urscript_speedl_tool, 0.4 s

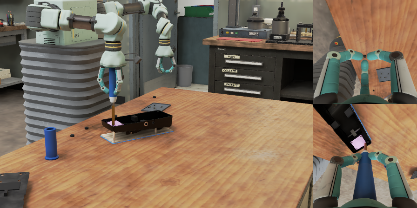R -157 377 1616, -2 100 1, -49 0 -87, 23, tips 0 -18 145, 17 8 146, -18 11 146. L 44 456 2364, 0 100 0, 99 0 -13, 12, tips 0 14 133, 12 -7 133, -12 -7 133. Base. Camera 576, 0 26 97, 100 0 0

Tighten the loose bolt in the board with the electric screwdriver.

speedl(in_tool([0.004, -0.004, -0.003, 0.00, 0.00, 0.00]), a=5) # right
rq_move(241) # right
set_thumb([0.000, 0.000, 0.000]) # right
set_index([0.000, 0.000, 0.000]) # right
set_middle([0.000, 0.000, 0.000]) # right
speedl(in_tool([0.000, 0.000, 0.000, 0.00, 0.00, 0.00]), a=5) # left
rq_move(234) # left
set_thumb([0.000, 0.000, 0.000]) # left
set_index([0.000, 0.000, 0.000]) # left
set_middle([0.000, 0.000, 0.000]) # left
set_base([0.000, 0.000, 0.000])
